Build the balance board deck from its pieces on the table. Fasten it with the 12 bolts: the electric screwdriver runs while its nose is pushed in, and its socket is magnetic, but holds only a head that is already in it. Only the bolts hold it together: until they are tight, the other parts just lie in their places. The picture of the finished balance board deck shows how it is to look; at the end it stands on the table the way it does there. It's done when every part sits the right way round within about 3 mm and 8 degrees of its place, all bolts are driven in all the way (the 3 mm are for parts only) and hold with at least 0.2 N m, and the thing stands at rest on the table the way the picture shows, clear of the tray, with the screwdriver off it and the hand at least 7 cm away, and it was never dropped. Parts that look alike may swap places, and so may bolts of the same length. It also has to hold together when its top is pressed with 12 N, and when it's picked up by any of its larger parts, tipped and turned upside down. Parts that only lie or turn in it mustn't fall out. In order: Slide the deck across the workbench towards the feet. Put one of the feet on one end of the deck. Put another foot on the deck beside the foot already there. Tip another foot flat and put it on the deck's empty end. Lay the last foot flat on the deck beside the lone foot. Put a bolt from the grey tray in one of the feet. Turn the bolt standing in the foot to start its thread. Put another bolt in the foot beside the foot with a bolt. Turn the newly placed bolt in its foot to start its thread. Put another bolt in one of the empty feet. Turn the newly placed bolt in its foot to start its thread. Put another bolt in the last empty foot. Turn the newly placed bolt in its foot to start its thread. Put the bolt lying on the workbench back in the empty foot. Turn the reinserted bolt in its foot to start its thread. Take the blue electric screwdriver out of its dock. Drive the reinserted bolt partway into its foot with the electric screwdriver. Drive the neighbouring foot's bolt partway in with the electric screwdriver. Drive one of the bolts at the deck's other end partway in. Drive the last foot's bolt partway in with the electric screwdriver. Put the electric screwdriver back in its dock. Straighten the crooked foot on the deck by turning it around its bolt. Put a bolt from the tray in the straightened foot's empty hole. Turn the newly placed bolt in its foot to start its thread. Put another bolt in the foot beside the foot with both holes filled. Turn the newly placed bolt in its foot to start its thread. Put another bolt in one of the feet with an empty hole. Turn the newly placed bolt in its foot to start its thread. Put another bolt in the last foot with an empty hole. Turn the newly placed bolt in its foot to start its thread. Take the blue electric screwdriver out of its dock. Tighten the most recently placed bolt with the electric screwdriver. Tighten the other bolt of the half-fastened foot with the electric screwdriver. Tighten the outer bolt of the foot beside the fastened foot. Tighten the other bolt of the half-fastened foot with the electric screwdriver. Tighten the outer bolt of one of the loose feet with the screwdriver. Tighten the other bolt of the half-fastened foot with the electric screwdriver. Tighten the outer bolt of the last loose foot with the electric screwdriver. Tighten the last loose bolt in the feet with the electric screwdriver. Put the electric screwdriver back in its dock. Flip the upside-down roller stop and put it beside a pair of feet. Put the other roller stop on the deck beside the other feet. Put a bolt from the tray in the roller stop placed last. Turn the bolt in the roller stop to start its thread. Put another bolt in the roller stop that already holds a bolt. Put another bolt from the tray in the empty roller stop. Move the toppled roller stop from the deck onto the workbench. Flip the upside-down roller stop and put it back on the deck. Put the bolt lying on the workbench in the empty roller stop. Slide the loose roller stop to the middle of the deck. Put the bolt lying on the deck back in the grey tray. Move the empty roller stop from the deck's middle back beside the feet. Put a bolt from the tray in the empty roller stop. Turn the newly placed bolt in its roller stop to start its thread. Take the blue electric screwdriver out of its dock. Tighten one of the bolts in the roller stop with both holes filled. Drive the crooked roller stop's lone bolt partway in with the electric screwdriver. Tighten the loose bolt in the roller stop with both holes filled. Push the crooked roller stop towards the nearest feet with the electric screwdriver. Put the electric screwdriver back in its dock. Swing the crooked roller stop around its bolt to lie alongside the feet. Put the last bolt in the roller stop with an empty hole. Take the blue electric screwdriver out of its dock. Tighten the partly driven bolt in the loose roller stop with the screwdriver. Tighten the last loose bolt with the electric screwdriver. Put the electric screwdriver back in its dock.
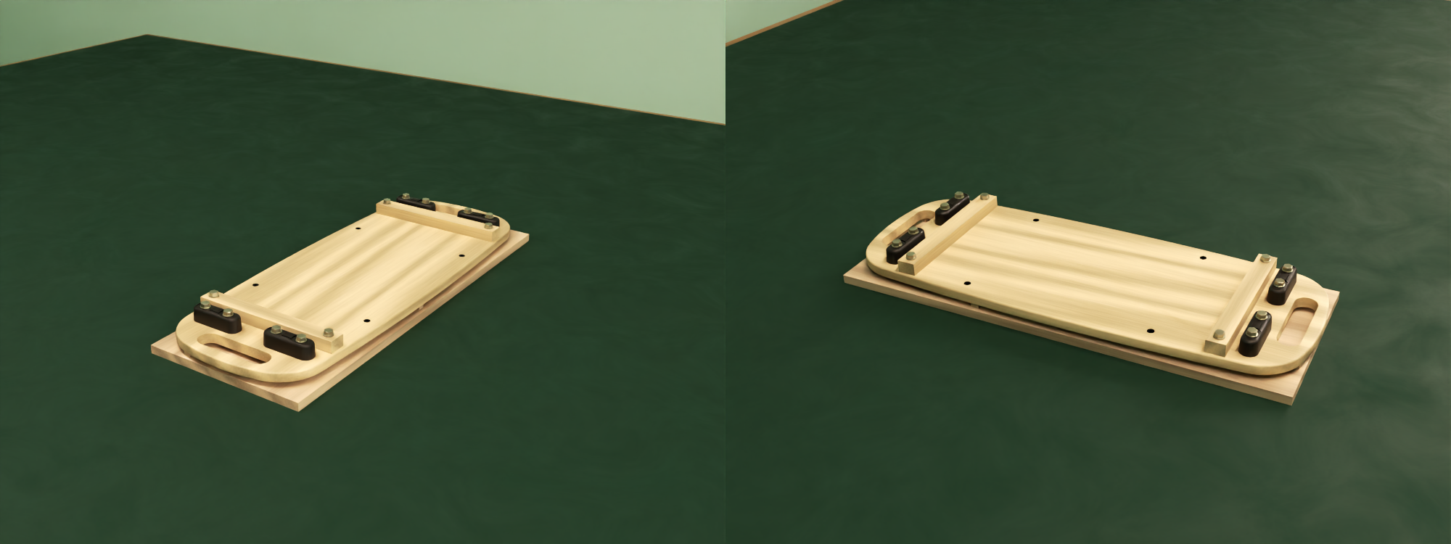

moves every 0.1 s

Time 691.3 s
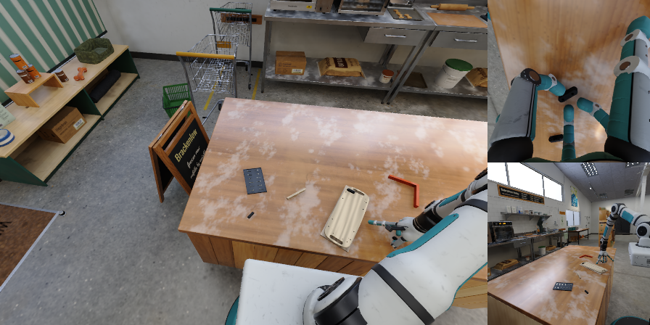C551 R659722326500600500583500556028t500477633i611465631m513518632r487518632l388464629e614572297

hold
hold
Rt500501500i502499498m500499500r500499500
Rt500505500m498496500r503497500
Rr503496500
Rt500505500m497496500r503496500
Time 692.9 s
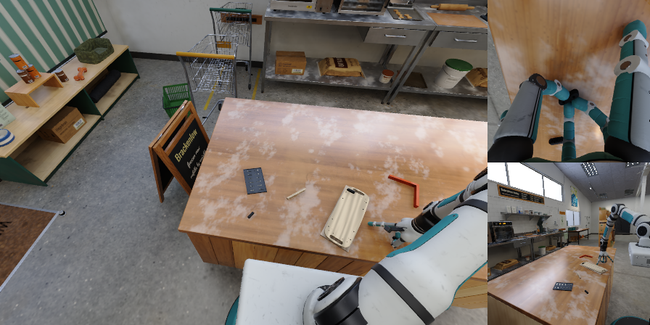C551 R659722326501600500583500556010t500487632i607465634m507511632r493511633l393465634e615572297

Ri494502505l506502504
Ri494502505l506502504
Rl506502504
Rl506502504
Rl507502504
Ri495501503
Rt500504497m499495497l507502504
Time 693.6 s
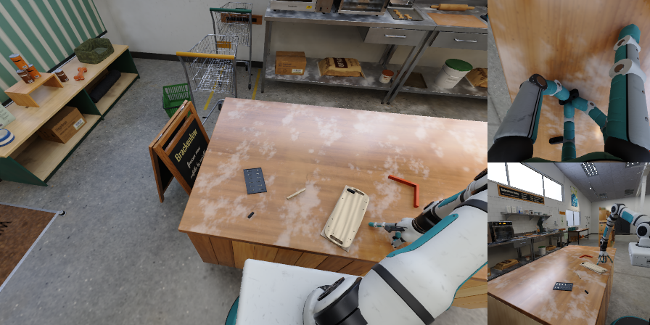C551 R659722326500600500583500556010t500488633i604467637m507511633r493511633l401468640e615572297

Rr502495497
Rl507502504
R499497500
R499489502
R497480506l506502503
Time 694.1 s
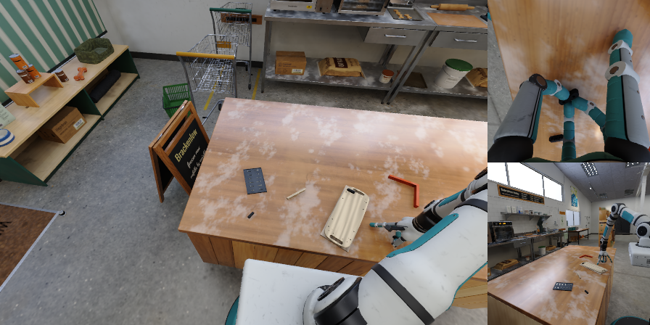C551 R659720326500600500583500556010t500487633i597468642m507511633r493511633l407469643e614571296

R493471513l504502502
R489470521500498500500
R486478529500495500500
R485487535500492500500
R484494541500489500500
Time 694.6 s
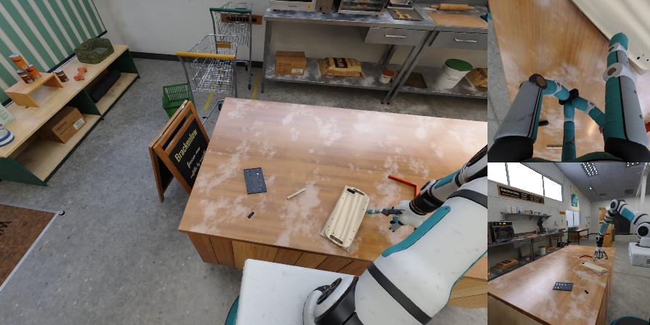C551 R654708339501600500579499562010t500487633i595469643m507511633r493511633l410471645e606564300

R483498543500487500500
R482499543500486500500r501495497
R482500541501487500500
R482501538501490501500
R485503534501493501500
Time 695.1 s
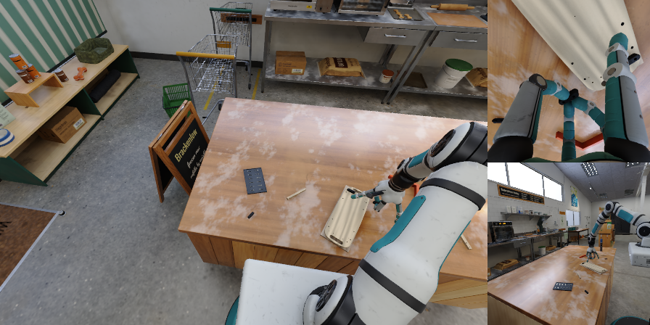C551 R644708362501600500562500578009t500487633i595469643m507511633r493511633l411471645e600569311

R488505529500496500500
R491506522
R494504514
R497502507
R498500502501500500500
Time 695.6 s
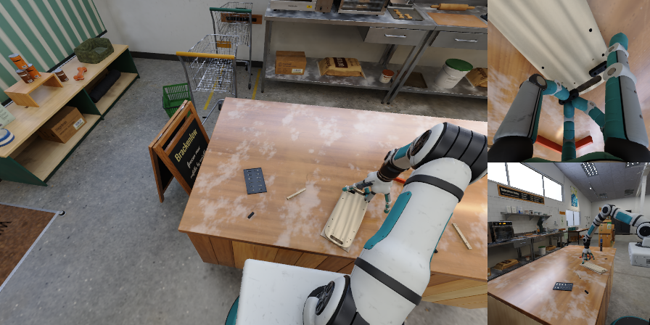C551 R640711373501600499560500580009t500487633i595469643m507511633r493511633l411471645e597574317

R499499500
hold
Rm500495497
hold
hold
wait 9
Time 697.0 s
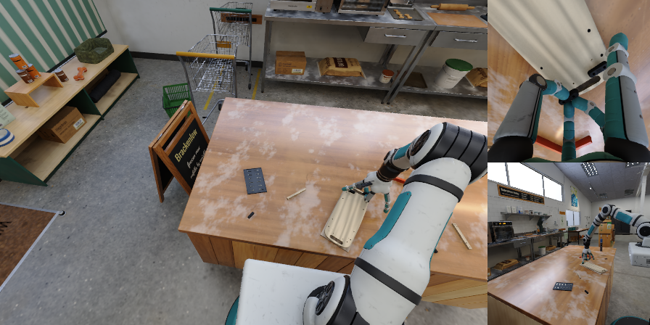C551 R640711373501600500560500580009t500487633i595469643m508510633r493511633l411471645e597574317

R500504500
R500512501r500495497
R500515501
R500513500
R500508499
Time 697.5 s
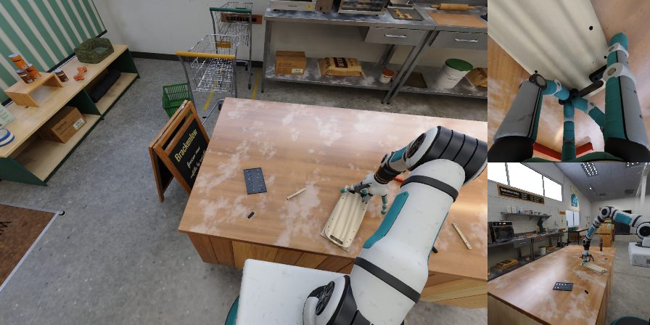C551 R640716373500600500560500580009t500487633i595469643m508510633r493510633l411471645e598579318

R499503499
hold
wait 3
R500500499
R500501498
R500501498
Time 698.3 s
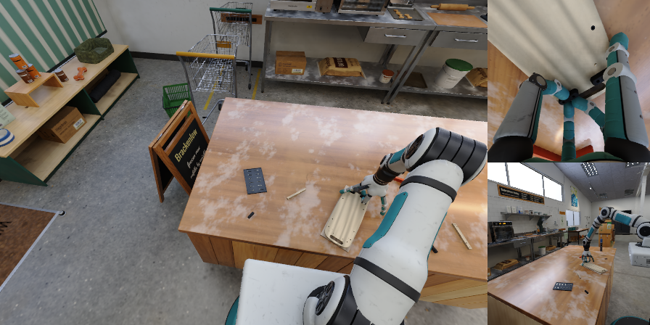C551 R640718373501600500560500580009t500487633i595469643m508510633r493510633l411471645e599579319

hold
hold
Rm500495497
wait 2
Rt500502499i500500501m500497499r500498499
Rt500501500i501500500m499500500r500499500
Rt500499500m500501500r500501500
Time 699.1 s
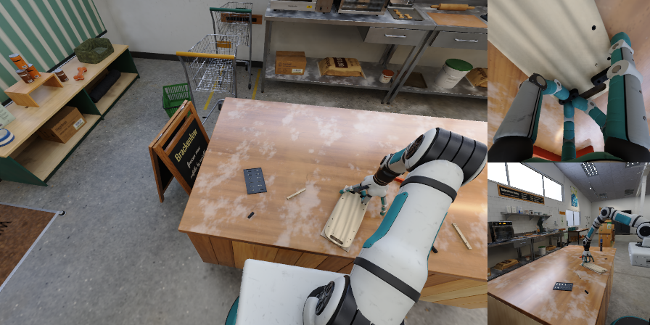C551 R640718373500600500560500580010t500487633i596469642m508511633r493511633l411471645e599579319

Ri503499498m501501500r499501500
Rt500498500i499500500m501501500r499501500
Ri499500500m502501500r499502500l498499499
Rt500494500i502499499m503504500r497504500l494498497
Ri509497494m503505500r496505500l487496493
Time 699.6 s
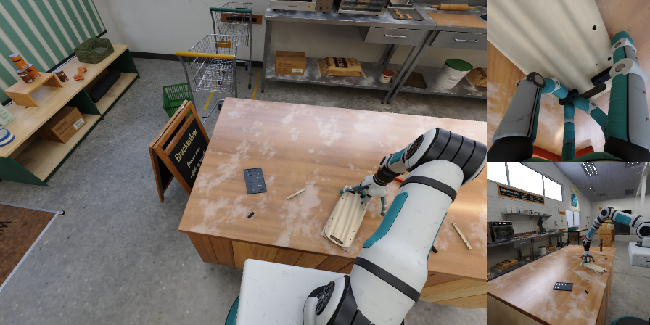C551 R640718373501600500560500580015t500484633i597469642m509512633r491513633l409471644e599580319

Ri513496491l487496492
Ri511496491r498502500l487496491
Ri508497493l489496491
Ri506498495l491497493
R500495499t500498500m501501500r499501500l494498495
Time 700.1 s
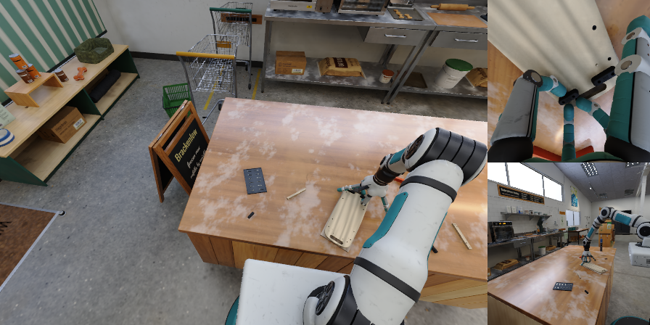C551 R640718373501600500560500580024t500480633i611464631m512516633r488516633l389464631e599580319

R501489499l497499497
R502482497
R503478495500500501500i501500499r499501500l498499498
R503480494l498499498
R502486496
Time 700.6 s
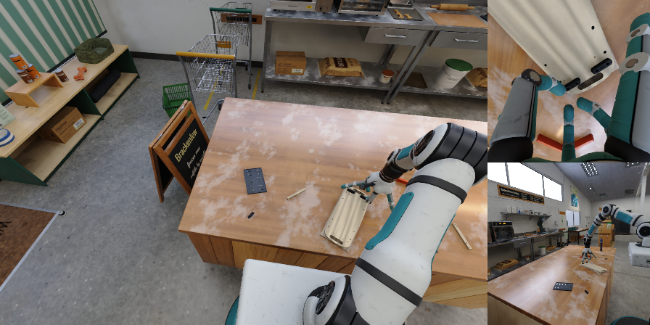C551 R642709372500600500560500580027t500478633i612463630m512517633r487518633l389464631e598574316

R501492498l497499497
hold
hold
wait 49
R501499497
R513499484500506500500
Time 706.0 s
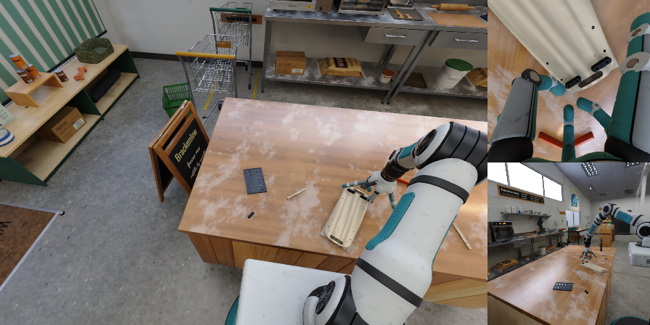C551 R642708371500600500559500580027t500478633i613463629m512517633r487518633l388464630e598572315

R527499468500513500500
R535498460500517500500
R535498459500518499500
R534500458500518499500
R535501458500518500500
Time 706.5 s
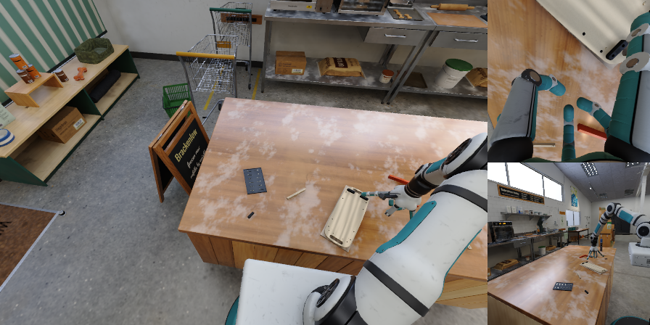C551 R659708351500600500580500560027t500478633i613463629m512517633r487518633l388464630e607571305

R536500459500517500500
R536499460499517500500
R535498460499517500500
R533499459500517499500
R530500460500515499500
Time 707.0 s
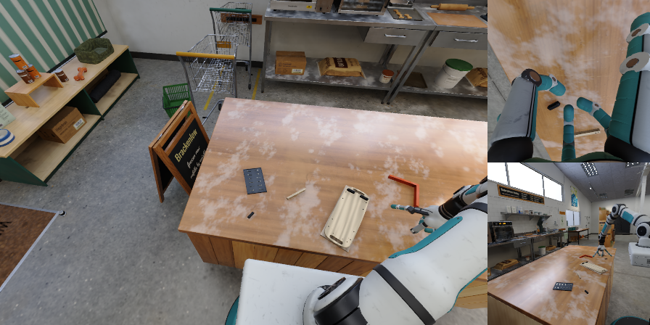C551 R679708330500600500595500531027t500478633i613463629m512517633r487518633l388464630e617573293

R528502464500512499500
R525502470499507500500
R520501475
R513500483500500499500
R507500489
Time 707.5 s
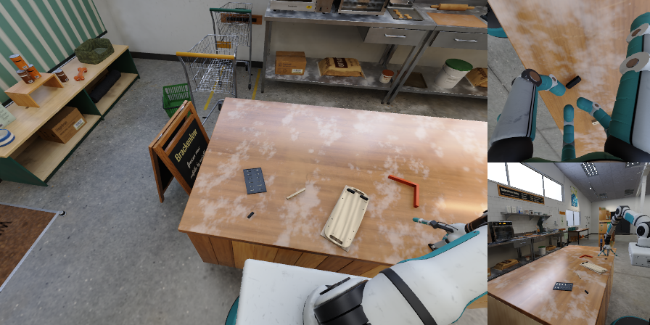C551 R691710315500600500598500519027t500478633i613463629m512517633r487518633l388464630e623577286

R502499495
R500499498
hold
hold
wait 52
R499505502500499500500
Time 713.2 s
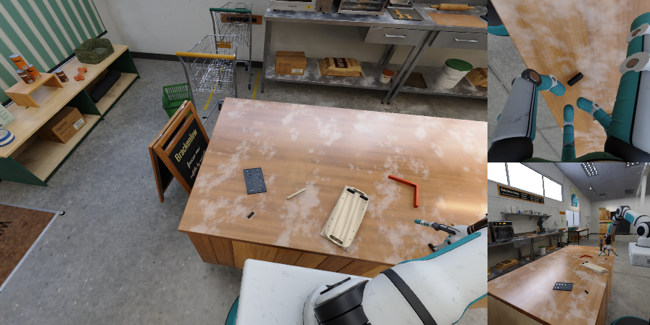C551 R692710314500600500598500520027t500478633i613463629m512517633r487518633l388464630e623577285

R498515506500495500500
R497521509500494500500
R498520508500495500500
R498517504500496500500
R498513501
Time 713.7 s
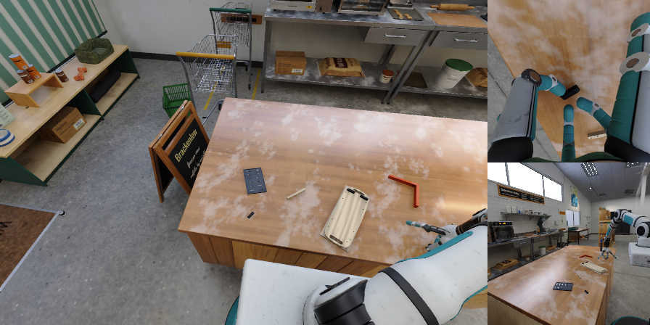C551 R691719317500600500596500527027t500478633i613463629m512517633r487518633l388464630e625585288

R498508500
R499503500
R498500499
R496498498
R495497497
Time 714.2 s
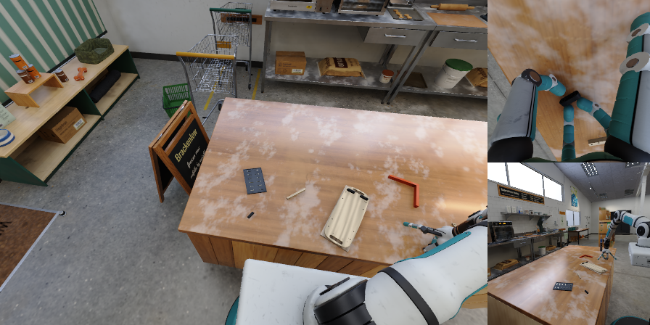C551 R690722317500600500596500528027t500478633i613463629m512517633r487518633l388464630e626586289

R494497497
R495497498
R495496498
R495496498
R495496498
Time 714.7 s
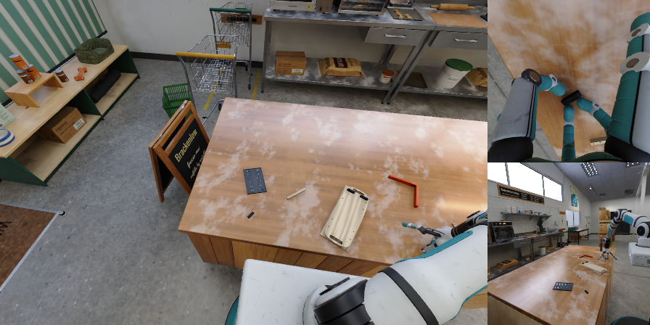C551 R688721316500600500596500528027t500478633i613463629m512517633r487518633l388464630e625583288

R494496498
R494496498
R496497498
hold
hold
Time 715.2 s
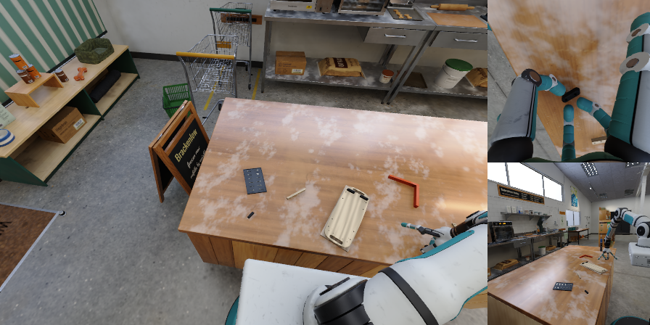C551 R686720316500600500596500528027t500478633i613463629m512517633r487518633l388464630e624581288

hold
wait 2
R499496499
R500488499
R502482497
R505479493
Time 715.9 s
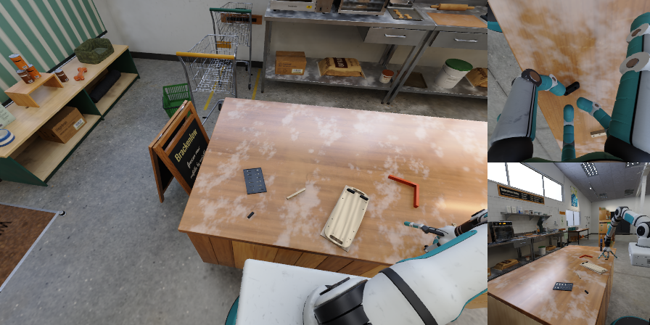C551 R687716315500600500596500528027t500478633i613463629m512517633r487518633l388464630e623578287

R506482491
R505487493
R503492496
hold
hold
R499499499
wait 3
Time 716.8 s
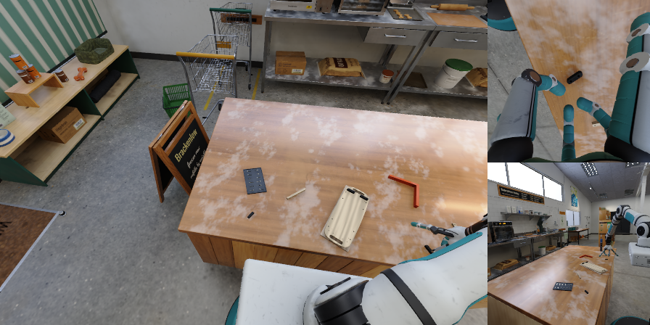C551 R689710312500600500596500528027t500478633i613463629m512517633r487518633l388464630e622575285

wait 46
R498501501
R497511505
R496520509501499500500
R495522509501498500500
R496518507
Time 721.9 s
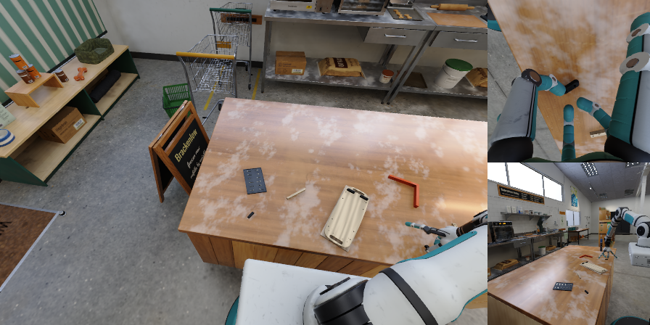C551 R688717316499600500596500529027t500478633i613463629m512517633r487518633l388464630e624580287

R497514503
R498511500
R499506499500500499500
hold
hold
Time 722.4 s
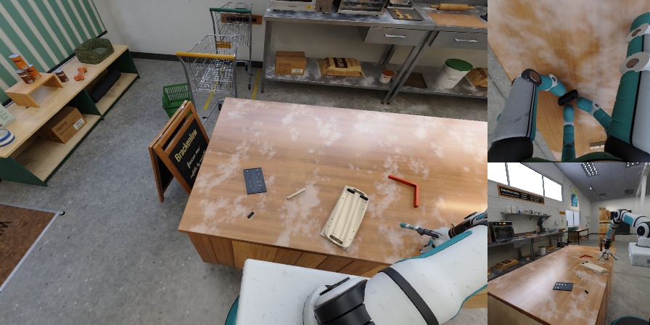C551 R688723317500600500595500530027t500478633i613463629m512517633r487518633l388464630e625584289

R499498499t500501500m500499500r501500500l499500499
Rt500504500m498496500r503497500
Rt500505500m497495500r503496500
R499499499t500505500m497496500r503495500l498499498
Rt500505499m496495499r503495499
Rt500505500m496495500r503495500
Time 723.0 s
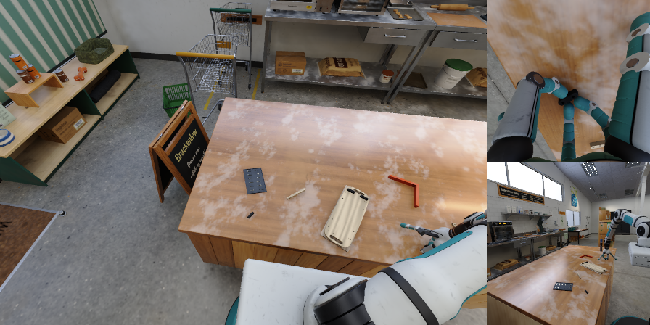C551 R688723316500600500595500530016t500484633i613463629m509512633r490513633l389464631e625584288

Rt500505500r503496500
Rt500502500m499499500r501498500
Rt500501498i499500501m499498497r501499498l501500500
Rt500503496i494502505m498497495r502497496l503501503
Rl507502506
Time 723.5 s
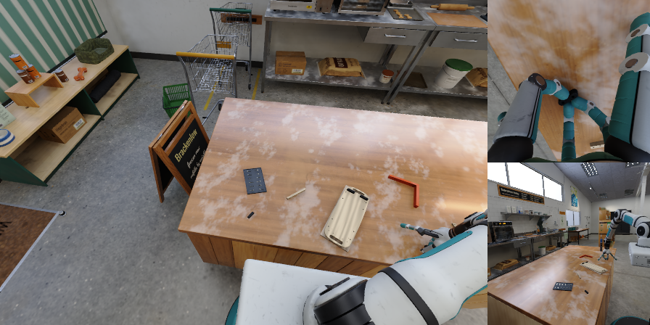C551 R688723316500600500595500530010t500487633i612463630m507510633r492511633l389464631e625584288

Rt500504498i494502505m498496498r502497498l507502506
Ri494502505m498496498l507502505
Ri494502505l505502504
Ri494502505l504502503
Rt500504497i494502505l505502503
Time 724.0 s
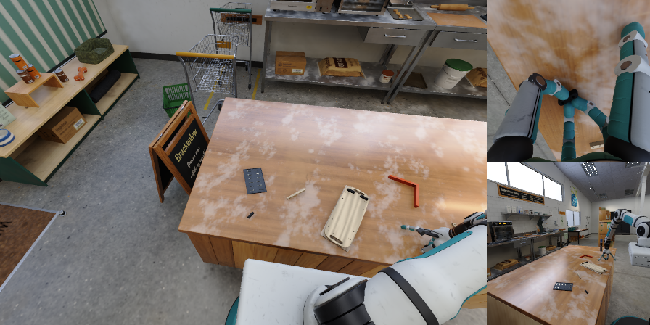C551 R688722317500600500595500530009t500487632i605466636m507510633r493511632l398467639e625584288

Rl503501502
Ri494502504m498495497l503501502
Ri495502504l504501502
Rl503501502
Ri494502504r501497498
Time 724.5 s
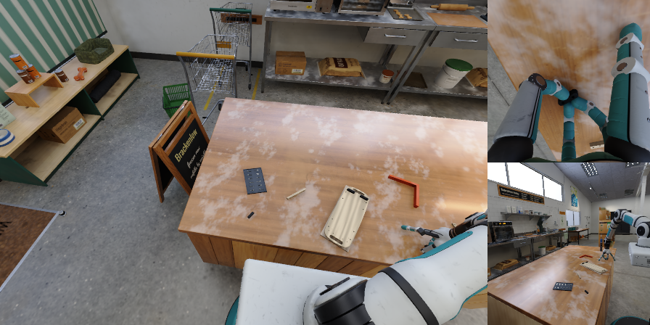C551 R688722317500600501595500530009t500487632i604466637m507510633r493511632l405469643e625584288

Ri495502504l502501501
Rm499495497l501500500
R499498499
R496488499l502500501
R491477500l503501501
R483469501
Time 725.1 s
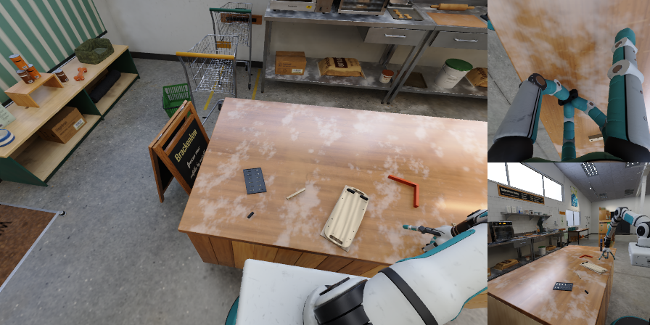C551 R685716317501600500595499530009t500487632i600468640m507510633r493511632l408470644e623579288

R473468502499498500500l502501501
R462477503500493500500l502501501
R453488504500489500500
R448495504500487501500
R445497505500485501500
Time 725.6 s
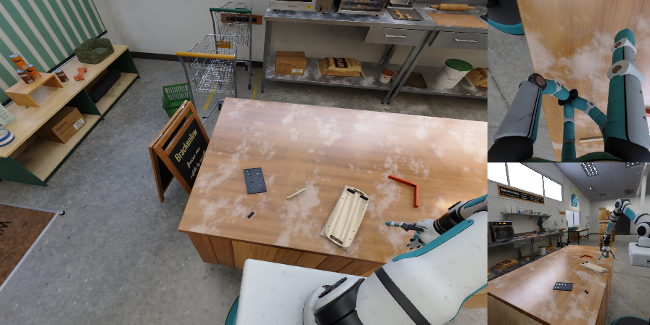C551 R662708319500600500589499546009t500487632i600468640m507510633r493511632l410471645e612563289

R445499505500485500500
R446500505500485500500
R446500506500485501500
R446498507500485501500m499494496
R446498506500485500500
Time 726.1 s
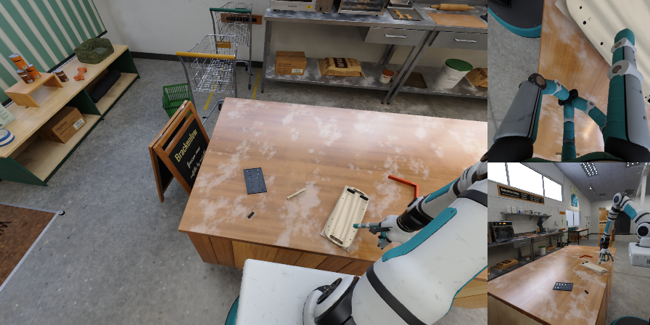C551 R633708322501600500573499569009t500487632i600468640m507510633r493511632l411471645e600554294

R447500505500486500500
R449502504500488501500
R452503503500491501500
R460505502500495501500r500497498
R469506502
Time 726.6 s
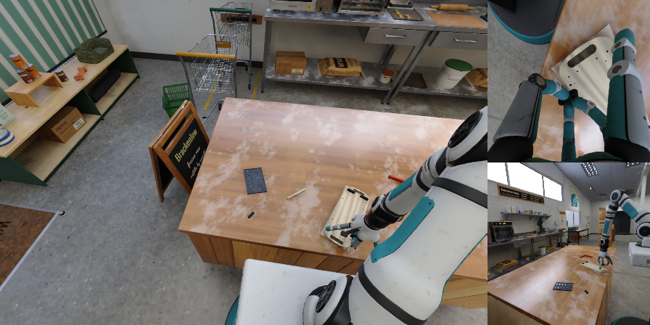C551 R609710325501600500560500580009t500487632i600468640m507510633r493510632l411471645e589550300

R479505501
R487503500
R494501500
R498500499
hold
